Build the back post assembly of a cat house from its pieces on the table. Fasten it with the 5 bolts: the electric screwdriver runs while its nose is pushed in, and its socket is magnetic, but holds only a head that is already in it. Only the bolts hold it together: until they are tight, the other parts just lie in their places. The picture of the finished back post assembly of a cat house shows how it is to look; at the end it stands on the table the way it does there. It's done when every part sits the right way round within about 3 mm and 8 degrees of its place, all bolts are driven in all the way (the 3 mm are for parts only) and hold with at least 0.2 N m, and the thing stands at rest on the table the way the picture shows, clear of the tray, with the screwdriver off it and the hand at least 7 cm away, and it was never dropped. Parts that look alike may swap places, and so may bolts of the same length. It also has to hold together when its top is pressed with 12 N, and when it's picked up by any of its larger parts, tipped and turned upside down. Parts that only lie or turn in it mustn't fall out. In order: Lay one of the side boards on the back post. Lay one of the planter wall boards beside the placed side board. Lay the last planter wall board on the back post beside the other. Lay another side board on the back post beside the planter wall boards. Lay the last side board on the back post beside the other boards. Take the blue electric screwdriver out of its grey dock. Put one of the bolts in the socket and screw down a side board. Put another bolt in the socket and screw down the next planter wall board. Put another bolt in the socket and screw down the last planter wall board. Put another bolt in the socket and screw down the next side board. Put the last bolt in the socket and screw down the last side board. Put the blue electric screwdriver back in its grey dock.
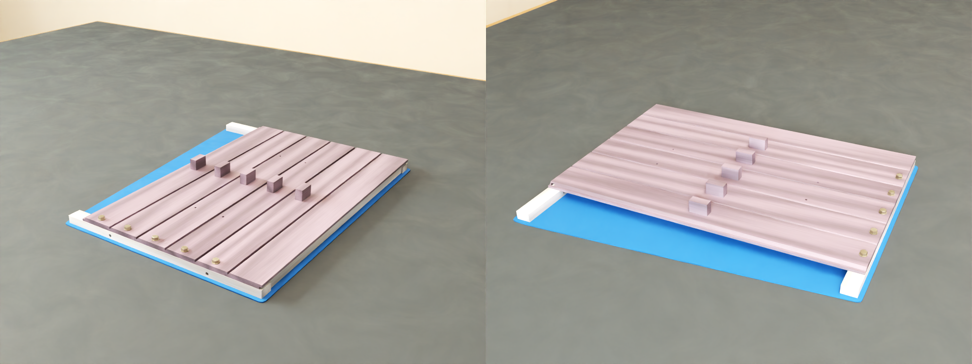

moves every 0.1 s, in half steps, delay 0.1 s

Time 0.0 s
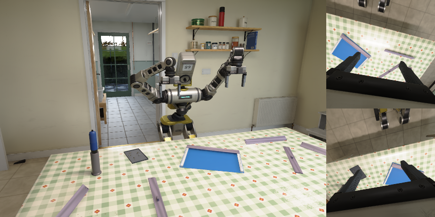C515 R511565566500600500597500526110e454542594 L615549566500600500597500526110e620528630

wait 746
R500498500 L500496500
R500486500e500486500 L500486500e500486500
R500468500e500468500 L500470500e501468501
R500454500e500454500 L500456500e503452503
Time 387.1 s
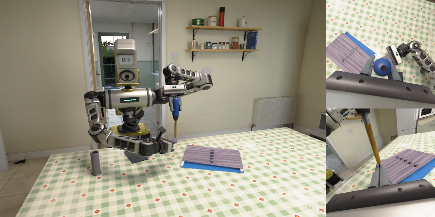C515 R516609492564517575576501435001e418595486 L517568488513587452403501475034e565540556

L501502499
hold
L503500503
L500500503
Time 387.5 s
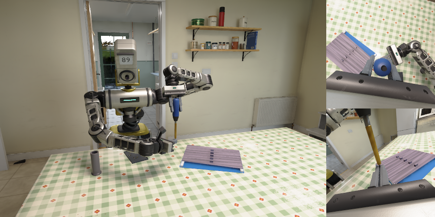C515 R516610492564517575576501435001e418595486 L517568488512587452403500475034e565540557

L496500504
L494498500500502497500
R499498499 L496498499
L500498497500504500500
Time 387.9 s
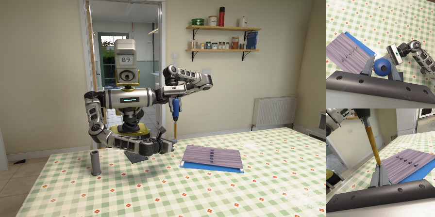C515 R516609492564517575576501435001e418595486 L516568488513587452403501476034e565540556

L501500499
L503498500500510500500
L499498501500520500500
L496498502499526499500
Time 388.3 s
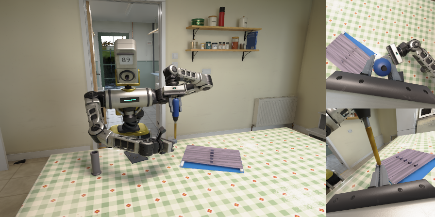C515 R516609492564517575576501435001e418595486 L516569488511587452402501480034e565541557

L496498502499528499500
L496498502500528500500
L499498501500528500500
L497498500500528500500
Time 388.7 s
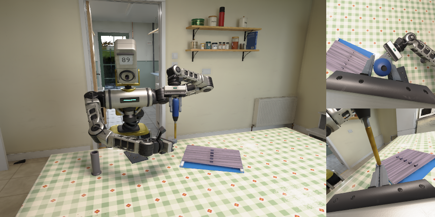C515 R516609492564517575576501435001e418595486 L516568488499587450400501502034e568545560

L497498500500528500500
L497498500500528497500
L496498502499528499500
L497498503499528499500e503504511
